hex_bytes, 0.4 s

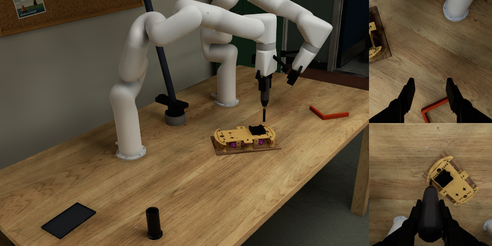R 300 574 1518, 1 100 1, -66 1 -75, 33. L 461 625 1711, -44 89 10, 23 0 97, 60. Camera 815, -3 44 90, 100 6 0

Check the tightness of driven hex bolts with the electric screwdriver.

8008027D1800800800FFF800800800800800800542
